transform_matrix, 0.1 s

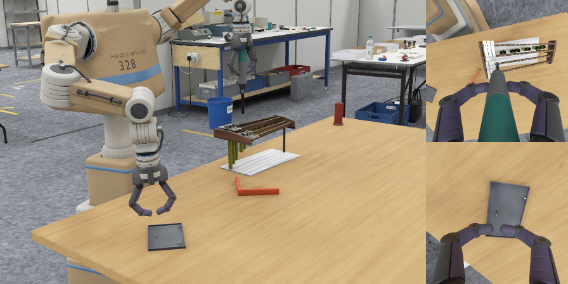R 383 -407 68, 3 7 -100, 81 59 6, 10, tips 0 -14 130, 0 13 130. L 387 219 345, 1 0 -100, 42 91 0, 24, tips 0 22 130, 0 -19 131. Base. Camera 1088 -1553 640, -40 87 -27, 91 41 -3
right matrix: -0.591 0.806 0.029 0.383 0.806 0.589 0.066 -0.407 0.036 0.062 -0.997 0.068; gripper: 0.010; thumb: 0.000 -0.014 0.130; index: 0.000 0.013 0.130
left matrix: -0.907 0.421 0.006 0.387 0.421 0.907 -0.004 0.219 -0.007 -0.002 -1.000 0.345; gripper: 0.024; thumb: 0.000 0.022 0.130; index: 0.000 -0.019 0.131
base: 0.000 0.000 0.000

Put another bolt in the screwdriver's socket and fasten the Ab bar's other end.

right matrix: -0.573 0.819 -0.002 0.383 0.819 0.573 0.010 -0.407 0.010 0.004 -1.000 0.030
left matrix: -0.907 0.421 0.006 0.387 0.421 0.907 -0.005 0.219 -0.007 -0.002 -1.000 0.346; gripper: 0.009; thumb: 0.000 0.009 0.123; index: 0.000 0.002 0.118
base: 0.000 0.000 0.001
